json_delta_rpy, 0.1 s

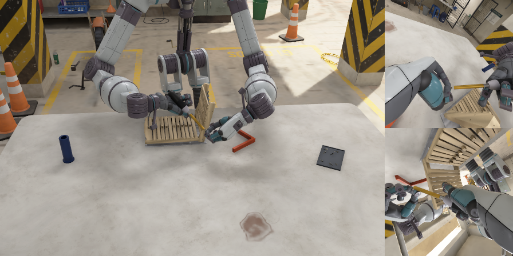R 493 -203 237, 36 89 29, -70 46 -54, 0, tips 85 117 97, 31 59 101, 7 49 87. L 570 -190 103, -71 -51 -48, -68 69 27, 0, tips 25 -51 132, 28 -64 136, 8 -55 85. Base. Camera 1711 -815 966, -75 37 -54, 44 90 0

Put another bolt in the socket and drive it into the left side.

{"left": {"position": {"x": -0.7, "y": -0.7, "z": 0.8}}}
